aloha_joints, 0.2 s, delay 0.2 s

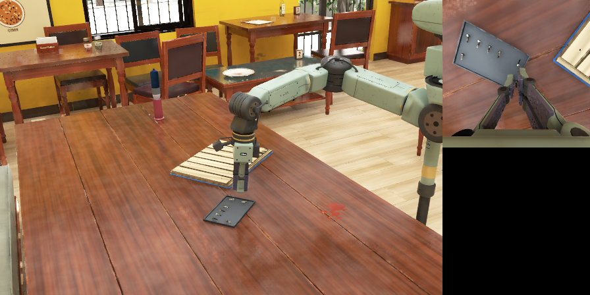R joints 76 101 -94 95 -82 81 42, 720 -261 52, 8 -3 -100, -39 -92 -1, 6. Torso joints 591. Base. Camera 1226 836 690, -35 -85 -39, -92 40 -5
[1.322, 1.771, -1.637, 1.655, -1.427, 1.422, 0.726, 0.05, 0.591, 0.000, 0.000, 0.000]

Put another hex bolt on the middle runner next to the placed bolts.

[1.415, 1.735, -1.607, 1.627, -1.397, 1.471, 0.118, 0.00, 0.591, 0.000, 0.000, 0.000]
